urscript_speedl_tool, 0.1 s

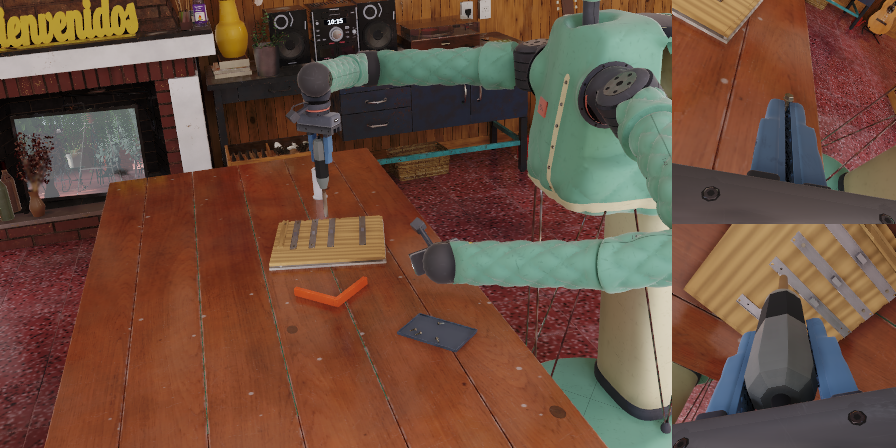R -89 628 1927, 0 100 0, -83 0 56, 34. L 157 765 1588, -3 33 94, 96 -24 12, 2. Camera 1659, -3 39 92, 100 8 0

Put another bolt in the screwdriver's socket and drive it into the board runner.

speedl(in_tool([0.058, -0.213, -0.052, 0.00, 0.00, 0.00]), a=5) # right
rq_move(255) # right
speedl(in_tool([0.047, 0.003, 0.038, -0.11, 0.46, 0.70]), a=5) # left
rq_move(255) # left
